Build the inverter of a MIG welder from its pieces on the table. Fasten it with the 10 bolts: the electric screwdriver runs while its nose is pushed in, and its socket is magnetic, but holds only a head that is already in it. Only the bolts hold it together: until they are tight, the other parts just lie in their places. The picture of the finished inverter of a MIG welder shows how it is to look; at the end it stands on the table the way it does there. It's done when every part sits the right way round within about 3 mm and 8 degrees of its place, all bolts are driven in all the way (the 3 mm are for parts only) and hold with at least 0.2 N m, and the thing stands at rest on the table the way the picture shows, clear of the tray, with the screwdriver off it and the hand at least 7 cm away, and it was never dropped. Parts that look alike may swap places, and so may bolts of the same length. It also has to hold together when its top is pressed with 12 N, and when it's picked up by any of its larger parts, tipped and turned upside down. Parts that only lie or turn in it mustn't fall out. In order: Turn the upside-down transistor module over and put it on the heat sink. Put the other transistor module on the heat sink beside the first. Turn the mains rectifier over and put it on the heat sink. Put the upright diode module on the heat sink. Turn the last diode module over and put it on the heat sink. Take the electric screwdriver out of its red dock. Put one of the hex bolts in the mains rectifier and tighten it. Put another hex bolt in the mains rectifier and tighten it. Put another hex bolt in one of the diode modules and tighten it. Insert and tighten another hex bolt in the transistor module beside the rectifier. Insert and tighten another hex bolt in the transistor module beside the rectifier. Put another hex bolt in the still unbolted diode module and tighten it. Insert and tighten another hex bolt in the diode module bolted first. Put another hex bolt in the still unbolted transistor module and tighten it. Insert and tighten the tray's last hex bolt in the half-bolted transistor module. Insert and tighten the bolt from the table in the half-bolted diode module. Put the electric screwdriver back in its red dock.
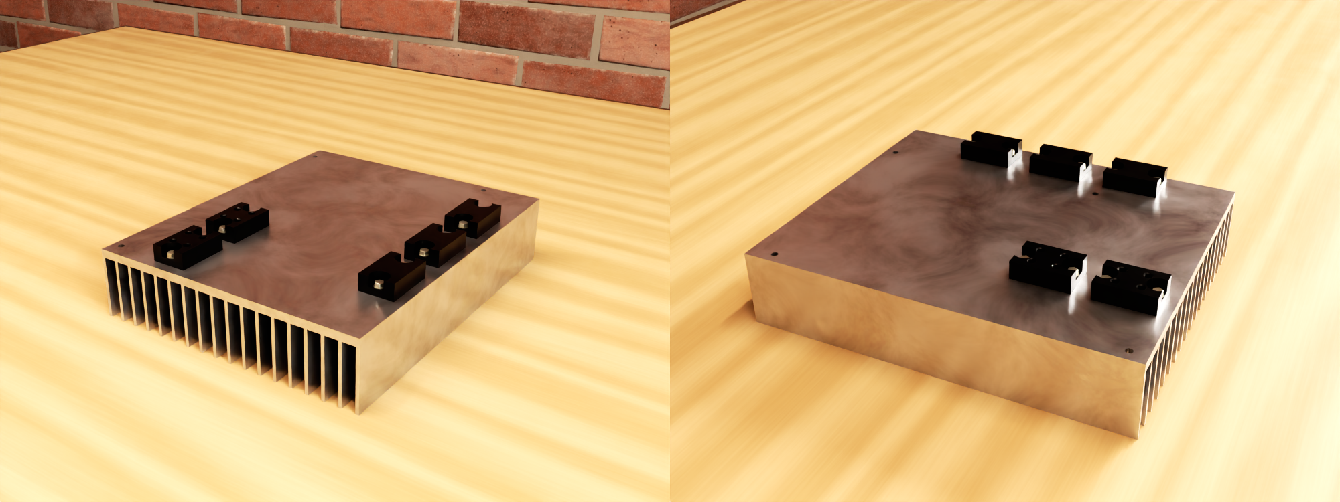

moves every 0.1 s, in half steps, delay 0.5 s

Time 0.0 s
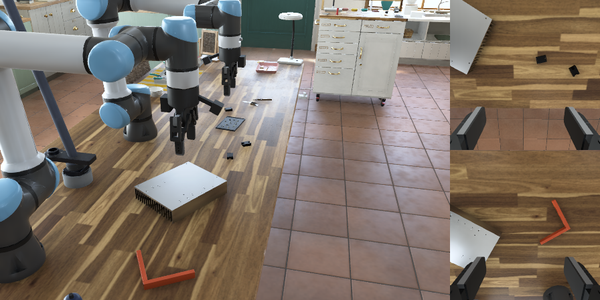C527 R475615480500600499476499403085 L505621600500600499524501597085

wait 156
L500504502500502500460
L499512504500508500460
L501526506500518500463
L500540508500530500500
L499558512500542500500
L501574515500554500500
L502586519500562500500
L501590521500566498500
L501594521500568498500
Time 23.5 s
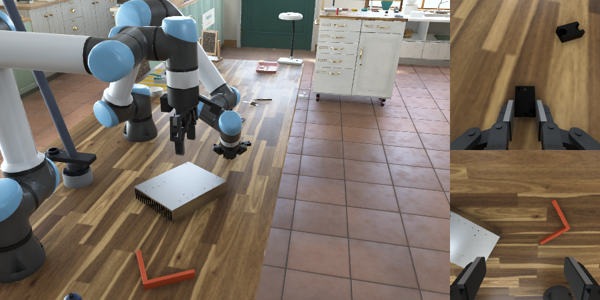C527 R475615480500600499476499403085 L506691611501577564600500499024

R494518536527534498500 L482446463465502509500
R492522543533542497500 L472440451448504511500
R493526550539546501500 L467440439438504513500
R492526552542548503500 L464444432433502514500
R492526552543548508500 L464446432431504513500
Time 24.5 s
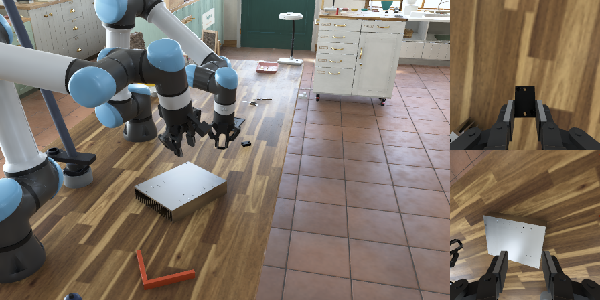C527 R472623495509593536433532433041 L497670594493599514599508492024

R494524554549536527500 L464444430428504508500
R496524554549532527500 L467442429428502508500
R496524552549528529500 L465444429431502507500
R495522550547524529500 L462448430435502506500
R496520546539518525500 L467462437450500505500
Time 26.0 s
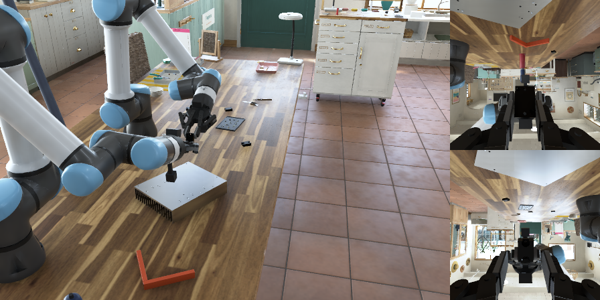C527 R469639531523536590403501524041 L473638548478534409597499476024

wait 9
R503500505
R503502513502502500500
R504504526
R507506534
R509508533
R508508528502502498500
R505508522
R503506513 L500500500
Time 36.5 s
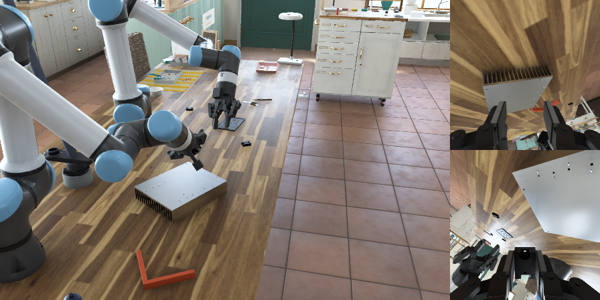C527 R476648539520565574419553475024 L498654599485579441577471443044

R514522503464450478500 L550542587536528484500
R513522505466448480500 L545540574532524487500
R513522505465446482500 L536536557527520490500
R511520505467444484500 L523532536518512494500
R511518505468444489500 L511524517509506496500
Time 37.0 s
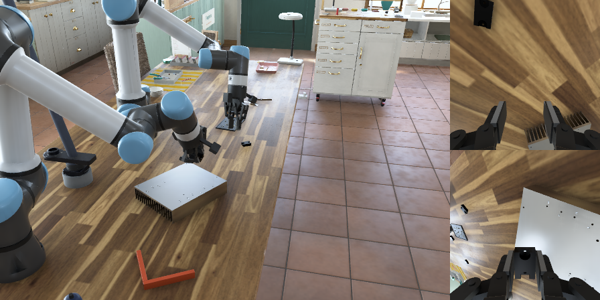C527 R479654540515583554458555428024 L513666624493596473552480417044

R512520503469442491500 L505516505
R512520503471442493500 L502506500
R511522505472446498500 L502502500
R512522503475452501500
R510524502480460499500
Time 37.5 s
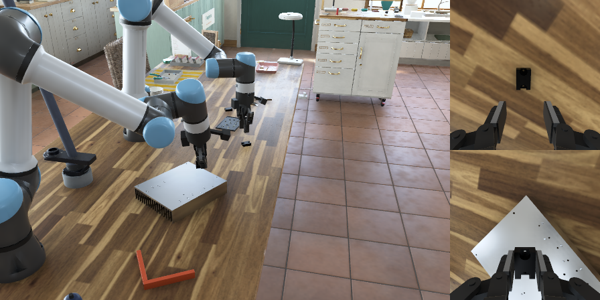C527 R483660541508595531510530405024 L523676641500600497532497405044

R508528502485470501500
R503530503492482500500
R500524502
R500514502
R500506500500500500500
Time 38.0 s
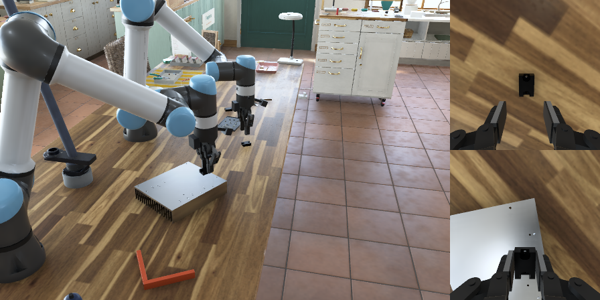C527 R486666542502600507559505419024 L523678642501600499531499405044

hold
hold
hold
hold
hold
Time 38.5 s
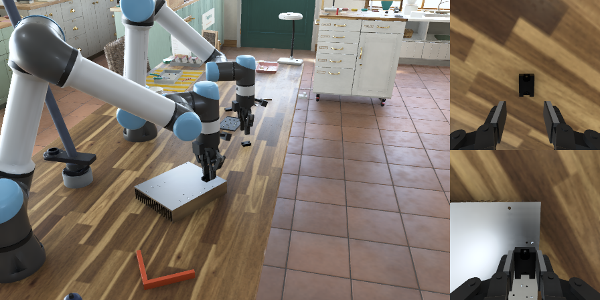C527 R487672542501600500570499429024 L523678642501600499532499405044

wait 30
R498504500
R497510497
R497516493
R500518492502500502500
R499518494
R498512498
R500508500
R500508500
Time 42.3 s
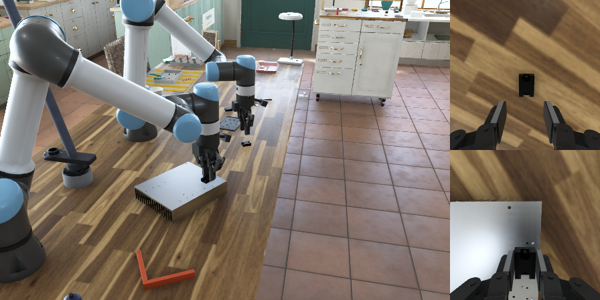C527 R487674542501600500570499429024 L523678642501600499532499405044

R500508500
R500506500
hold
hold
hold
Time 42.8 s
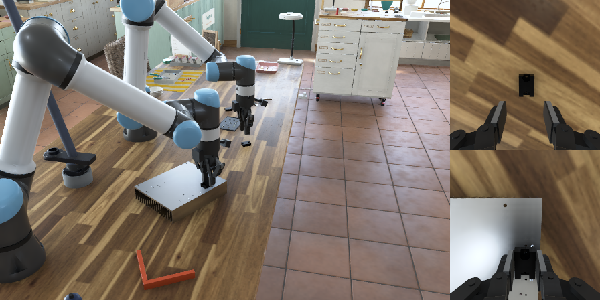C527 R487678541500600500570501429024 L523678642501600499532499405044

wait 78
R500500500
hold
R502498500
R504498501
hold
R502502500
hold
R500504500
R500504502
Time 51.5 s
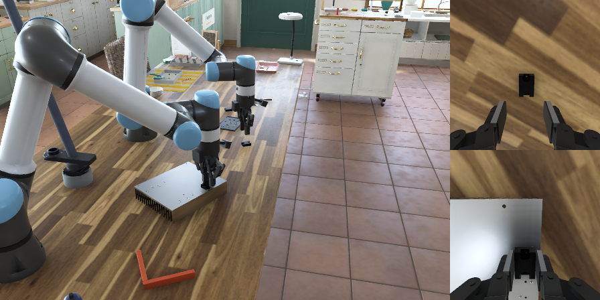C527 R487678541500600500570501429024 L523678642501600499532499405044

R500506500
R500506500
hold
hold
hold
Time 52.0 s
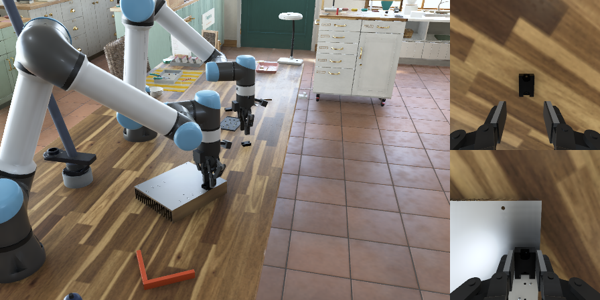C527 R487679541500600500570501429024 L523678642501600499532499405044

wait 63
R500506500500500500515 L500500500502500500496
R500506500500500500512 L500506500
L502512500500500500500
L504526499
L507538497
R500496500 L506544499
R500488500 L504542501
R498472500502500500500 L502534500
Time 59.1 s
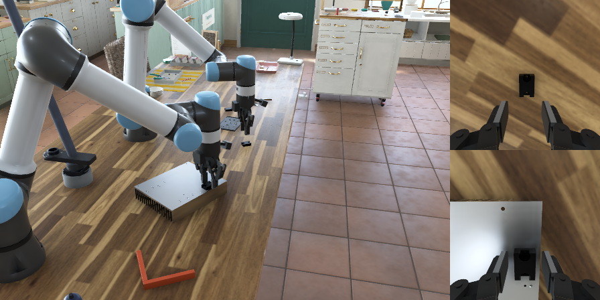C527 R487680541500600501570501429034 L523678642501600500532500405040

R498458500504498499508 L502524500
R494442501515492495500 L500512500
R489430504529484490500 L500504500500500500474
R483422504540478485500
R477420501547474482500
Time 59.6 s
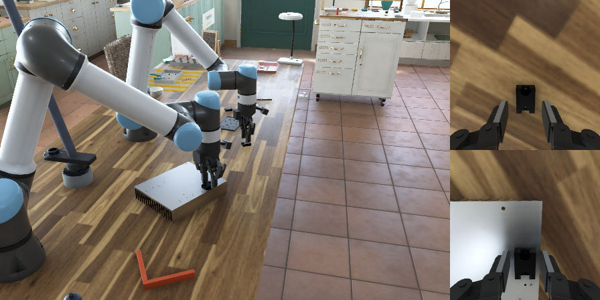C527 R487678541500600501570501429036 L525688642500600500532499405040

R471424500550472478500
R469424499553472475500
R469424499551474473500
R471424502552476471500
R475430503547480472500
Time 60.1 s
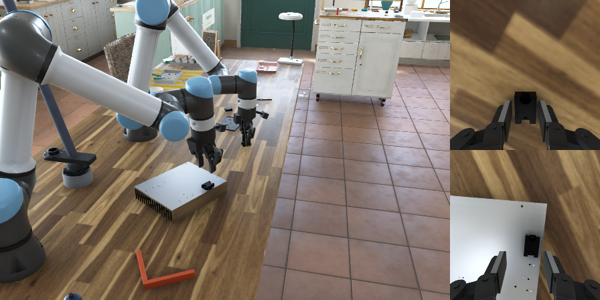C527 R484662541506598521578508438044 L525691642500600499531499405023

R480434499541484472500
R485448503532488476500
R491464512524492483500
R498480518516494491500
R502494519
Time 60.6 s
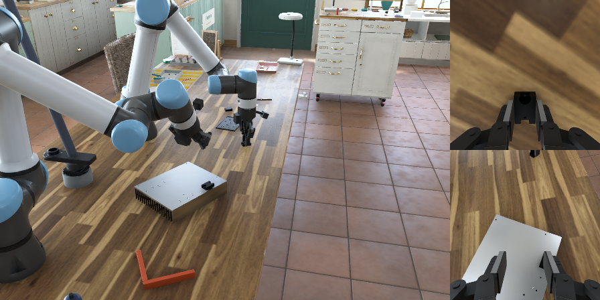C527 R476642542517575564593510464044 L525691642500600500532499405024

R503498513502498498500
hold
hold
hold
hold
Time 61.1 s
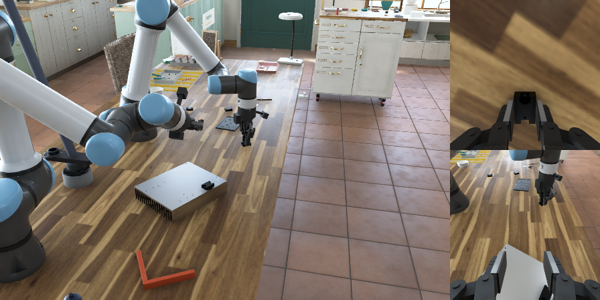C527 R473629544521552583597500475044 L525691642500600500532499405024

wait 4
L500498500
L498490500
R498500502 L497478497498498500500
L490464488496492501500
R500500500 L483454474489482504500
L472446451480468508500
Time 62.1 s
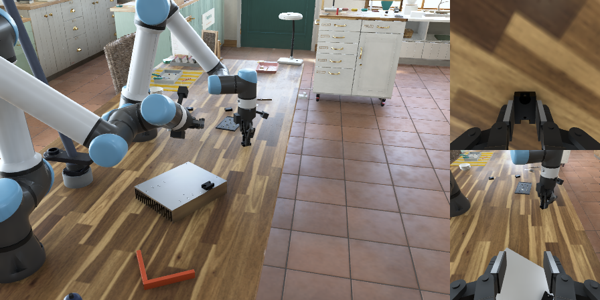C527 R473629545521551583597499476044 L525691642500600500532499405024

L462446432473456512500
L456452420469448518500
L452458413466446523500
L452460411465446527500
L454460412467446529500
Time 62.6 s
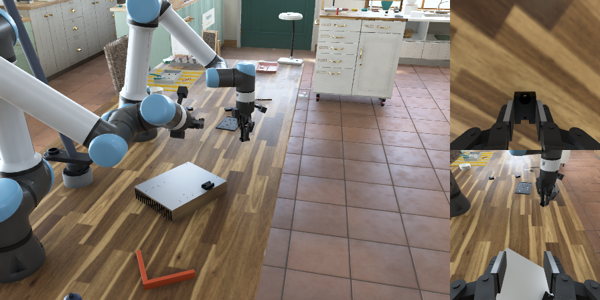C527 R473629545521551583597499476044 L522682638499600494541494409024

L454458412468448534500
L454458412467450538500
L454460412468452542500
L454460412469454544500
L456460414471456547500
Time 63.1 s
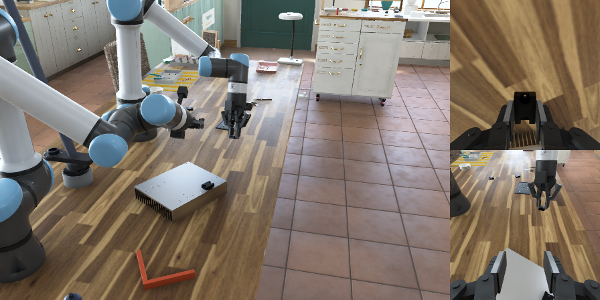C527 R473629545521551583597499476044 L510670615492593464581485443024

L457462419471458549500
L456456420472462553500
L454452420471466555500
L453454416473468557500
L452460413473472557500
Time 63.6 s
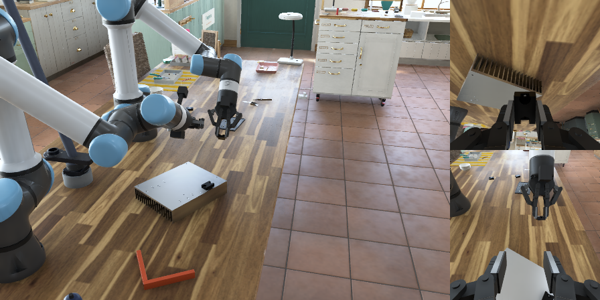C527 R473629545521551583597499476044 L497659591484574435599509486024

L452464413475476556500
L455468418478482550500
L463478428483488537500
L472486442486494524500
L481492459491498512500
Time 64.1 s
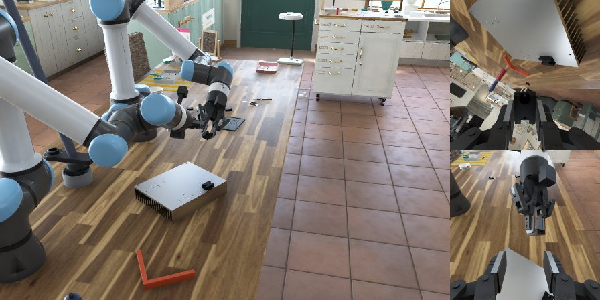C527 R473629545521551583597499476044 L485647569479547414582556510024

L489498475
L494500488
L498500498
hold
hold
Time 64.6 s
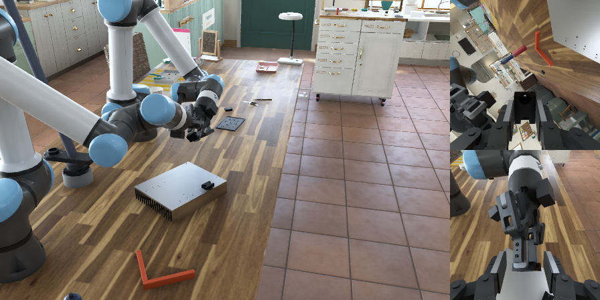C527 R473629546521551583597499476044 L474640550477527406557582510024

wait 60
R498498498 L500500500500500498500
R498494491 L500502498503502495500
R496492481 L501506496507504489500
R497494460496500499500 L499512494511506478500
R500500438492498498500 L498516489516508467500
R501510422486496499500 L499522485524514458500
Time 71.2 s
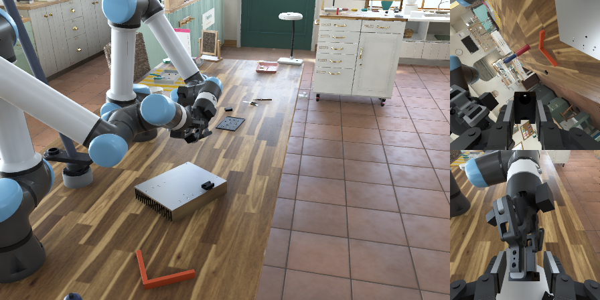C527 R473629545521551583597499476044 L473640548477525406556582508024

R502524410480494498500 L504528484529520453500
R506532399476492497500 L504530482532524450500
R510536394474492496500 L502530482532528448500
R510540392474492496500 L502530482534532450500
R511540388474490496500 L502530482535536453500
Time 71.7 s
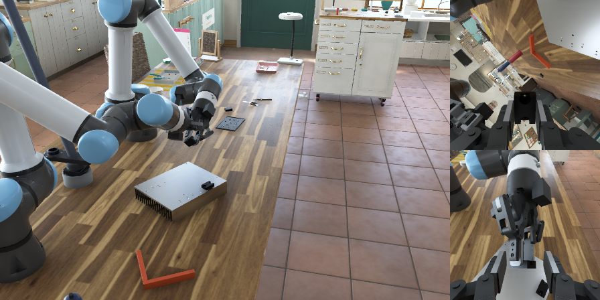C527 R472628537521553582597498477044 L473643546477536409569571511024

R511538388474490498500 L502530480535538455500
R508536393474490498500 L501528480534540458500
R505536395474490498500 L501528480537544463500
R505534397474490498500 L502526480536546467500
R505536395473490500500 L502528480538548470500
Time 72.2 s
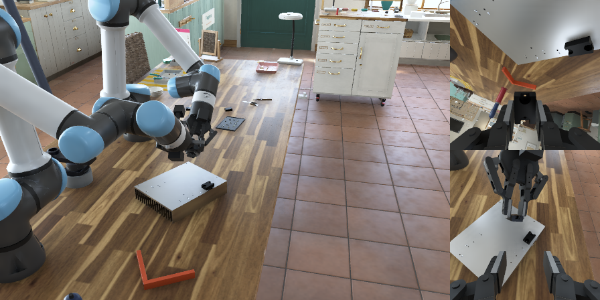C527 R473636510518568571598490484044 L474651541481568429595530504024

R508538393475490501500 L502530480539548474500
R514536394475488501500 L500532482537546480500
R514536394473488500500 L500534484532540485500
R513538390473488500500 L501536486525532489500
R510540392475490501500 L500536490518522494500
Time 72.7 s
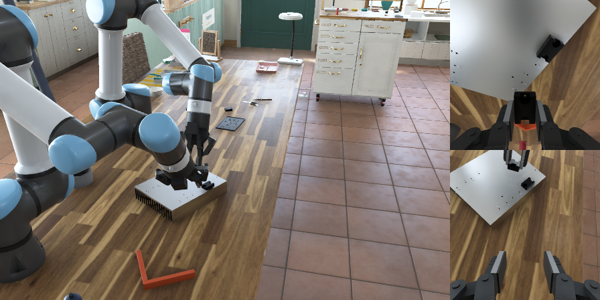C527 R475646480514581556599485496044 L475659535490592462595498468024

R514540390475490501500 L501530496
R516540391475488501500 L500520500
R514540392475486503500 L500510502
R509538395475488503500
R508538393475488503500 L500500500500500500500
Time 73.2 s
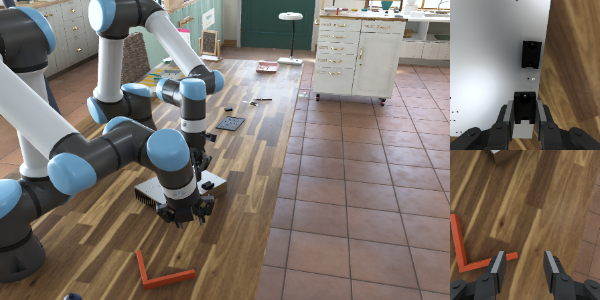C527 R478655451509592539599486510044 L476669531499600495574498433024

R505538395475488503500
R506540399477488503500
R507536413479490503500 L500498498
R507532432483492502500
R507526450487494501500
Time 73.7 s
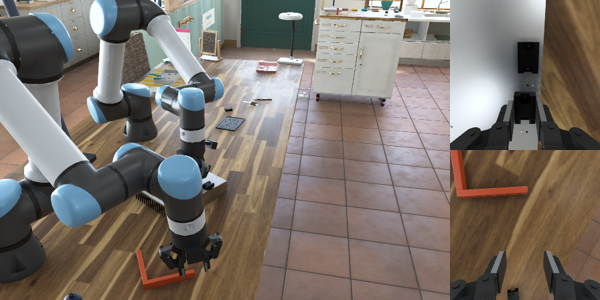C527 R481666422504598519597491524044 L476674530500600499571500429024

R502522472
R501516488
R501508496
R500504500498500500500
hold
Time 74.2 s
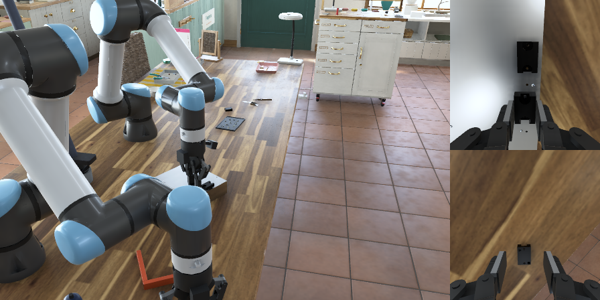C527 R482675398500600502594499534044 L476673530500600499571500429024

hold
hold
hold
hold
hold
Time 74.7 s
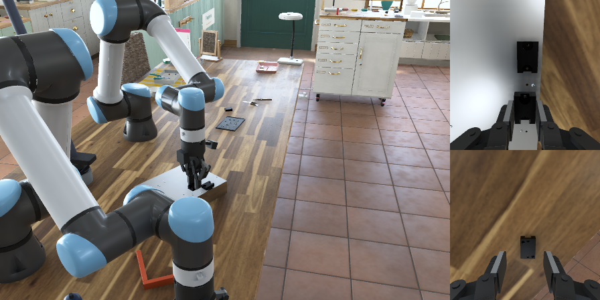C527 R482678394499600499594501535044 L476673530500600499571500429024

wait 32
L500500500
L500506500
L502512500
L504516501502502498500
L504518499
L502516498
L502510500
L502508500
L500508500
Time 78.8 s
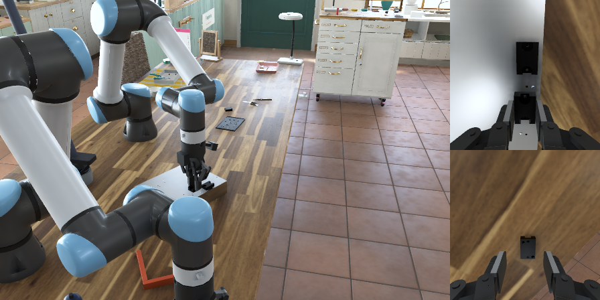C527 R482678394500600499594501535044 L476675530500600499571500429024

L498508500
L498506500
L498508500
hold
hold
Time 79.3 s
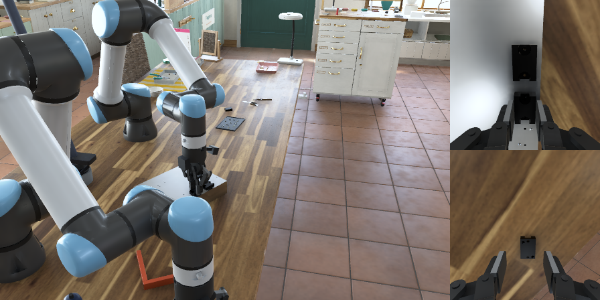C527 R482679394500600499594501535044 L477679530500600500570500429024

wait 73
R502496500496500499496 L498508500500500500514
R502488500490500498500 L498508500500500500512
R502476500479500493500
R502466500466500486500
R502472500458500484500 L500494500
R502492500453500483500 L502486500
R504520501453500483500 L501472504498498502500
R504548501456500484500 L500454510493496503500
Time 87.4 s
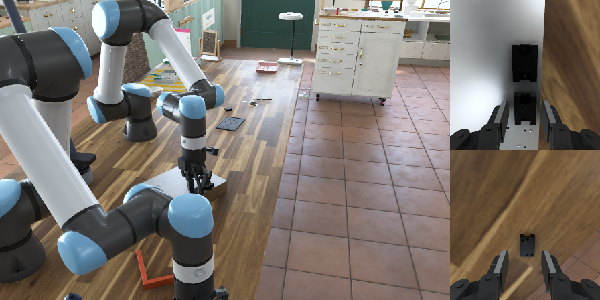C527 R483677394500600495594501535040 L476680530500600500570500429036

R502564502462500485500 L501436521483490504508
R499568506468500489500 L502424535467484509500
R499558506477502493500 L502418544455478517500
R500544502489502495500 L501418549448472521500
R502528500495500497500 L500418553445470526500
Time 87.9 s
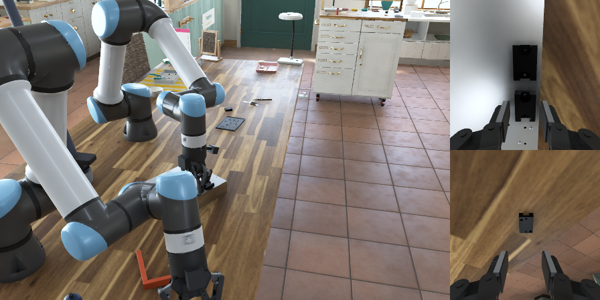C527 R483673394514590459594501535040 L477677530500600499571500429036

R502518500 L500418555444472530500
R502510500 L500420553447476533500
R500504500 L502420554449478534500
R500502500500500502474 L503428550454482531500
L503444540463486527500
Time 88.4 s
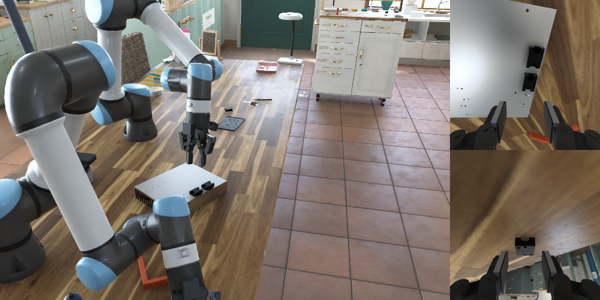C527 R483688395521577439594501534040 L477656540493594467582487445044

R500500500500500500500 L502458529472492522500
L502472519482496516500
L502484511490498510500
hold
hold
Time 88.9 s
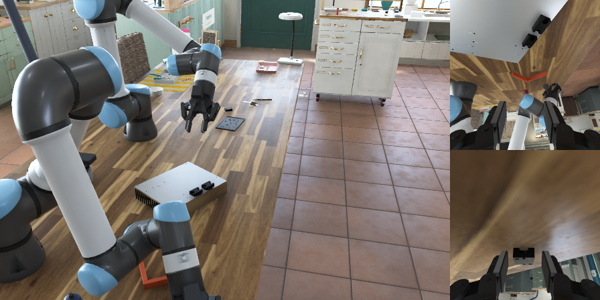C527 R484691395521576438594501534039 L477635555483564425595492471044

hold
hold
hold
hold
hold
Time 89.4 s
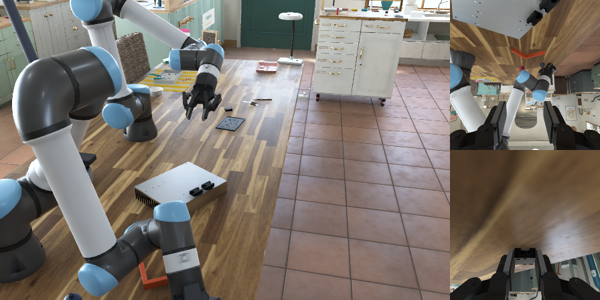C527 R484691395522576438594501534024 L477628560480549416597499476044

hold
L500500500500500500496
R500492500 L500504500498500500500
R500482500 L500510502494500501500
R498468508504500499500 L497522503487500503500
R497458522511500498500 L497536503481500504500
R494452546519502496500 L497540497480500506500
R491452568530504496500 L497536487485500505500
R488456588538506496500 L498526483491500502500
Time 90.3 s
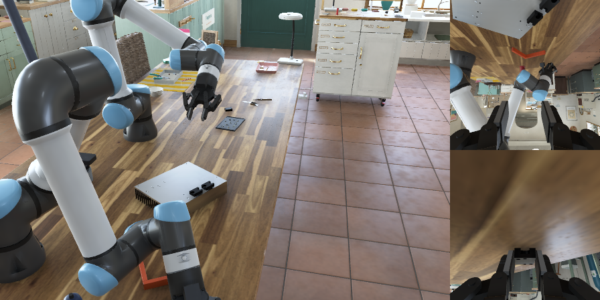C527 R484690395521576438594501534024 L477628560479549415597499476040

R488462598544506496500 L497514485496500501500
R488464606546506496500 L498506491
R489466612546506496500
R489466610546506496500
R491468605546508498500
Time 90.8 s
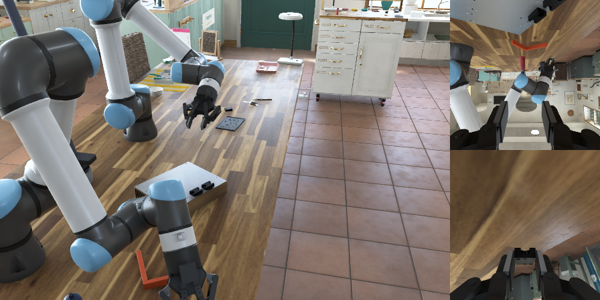C527 R482680404523583448594494532024 L477637559478536409597499476040

R491468605545508500500
R489466604545506500500
R489466604547506500500
R489468602547506500500
R489468604545506502500
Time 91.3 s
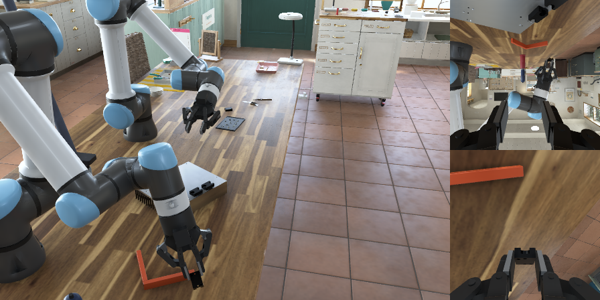C527 R480671432525595483595479521024 L476639557477534409597499476040

R488464606547506502500
R488464606546506504500
R491466605546506504500
R490468606546506504500
R489468604546504504500
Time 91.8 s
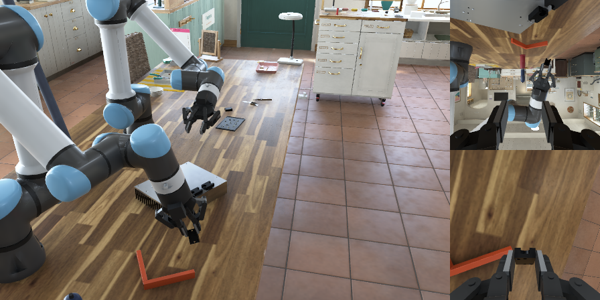C527 R477662461526595520596473504024 L476639557477534409597499476040

R489466604546504506500
R489466604546504506500
R491468605546502506500
R491470605546502506500
R492470601543502508500
